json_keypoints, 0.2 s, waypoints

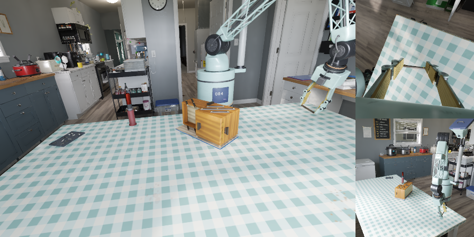R 450 452 54, -36 6 -93, 89 32 -32, 81. Base. Camera 1327 -423 430, -92 7 -39, 10 99 -6
{"arm": {"points": [492.7, 444.6, 166.2, 404.5, 435.5, 70.8, 494.6, 468.2, 38.1]}, "base": [0.0, 0.0, 0.000]}

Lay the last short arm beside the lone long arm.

{"arm": {"points": [507.7, 417.2, 159.5, 411.7, 428.8, 75.5, 487.8, 461.5, 41.0]}, "base": [0.0, 0.2, 0.000]}
